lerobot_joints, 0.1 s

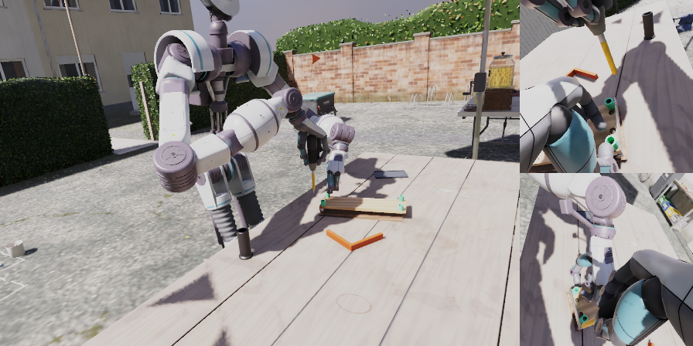R joints 47 40 -61 133 48 -80 17, 416 -1 985, -4 -11 -99, 50 86 -11, 18, tips 23 39 153, 34 75 154, 9 81 154. L joints 16 43 -35 116 62 -63 -18, 427 106 821, -18 -10 -98, -50 87 0, 10, tips 24 -37 133, 26 -79 135, 9 -55 92. Torso joints 567. Base. Camera 1056 -1065 1352, -61 73 -31, 78 61 -11
{"right_j1.pos": 47.4, "right_j2.pos": 40.1, "right_j3.pos": -60.6, "right_j4.pos": 133.1, "right_j5.pos": 48.4, "right_j6.pos": -79.6, "right_j7.pos": 16.8, "right_grip.pos": 15, "right_thumb_x.pos": 23.1, "right_thumb_y.pos": 39.3, "right_thumb_z.pos": 152.7, "right_index_x.pos": 34.1, "right_index_y.pos": 75.0, "right_index_z.pos": 153.6, "right_middle_x.pos": 8.7, "right_middle_y.pos": 81.1, "right_middle_z.pos": 153.9, "left_j1.pos": 15.6, "left_j2.pos": 43.2, "left_j3.pos": -34.9, "left_j4.pos": 116.4, "left_j5.pos": 62.1, "left_j6.pos": -62.5, "left_j7.pos": -17.6, "left_grip.pos": 8, "left_thumb_x.pos": 24.1, "left_thumb_y.pos": -36.7, "left_thumb_z.pos": 133.1, "left_index_x.pos": 26.0, "left_index_y.pos": -79.4, "left_index_z.pos": 134.9, "left_middle_x.pos": 8.9, "left_middle_y.pos": -54.8, "left_middle_z.pos": 92.3, "t1.pos": 567.4, "forward.pos": 0.0, "left.pos": 0.0, "turn_left.pos": 0.0}

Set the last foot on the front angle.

{"right_j1.pos": 48.7, "right_j2.pos": 35.0, "right_j3.pos": -62.2, "right_j4.pos": 131.6, "right_j5.pos": 46.1, "right_j6.pos": -82.1, "right_j7.pos": 18.9, "right_grip.pos": 3, "right_thumb_x.pos": 25.1, "right_thumb_y.pos": 63.3, "right_thumb_z.pos": 144.7, "right_index_x.pos": 32.7, "right_index_y.pos": 69.0, "right_index_z.pos": 151.6, "right_middle_x.pos": 8.0, "right_middle_y.pos": 61.0, "right_middle_z.pos": 143.8, "left_j1.pos": 18.8, "left_j2.pos": 42.7, "left_j3.pos": -33.8, "left_j4.pos": 112.1, "left_j5.pos": 72.2, "left_j6.pos": -66.2, "left_j7.pos": -19.0, "left_grip.pos": 3, "left_thumb_x.pos": 24.1, "left_thumb_y.pos": -40.8, "left_thumb_z.pos": 133.2, "left_index_x.pos": 26.6, "left_index_y.pos": -74.8, "left_index_z.pos": 135.0, "left_middle_x.pos": 8.9, "left_middle_y.pos": -54.8, "left_middle_z.pos": 92.4, "t1.pos": 567.6, "forward.pos": 0.1, "left.pos": -0.1, "turn_left.pos": 0.0}
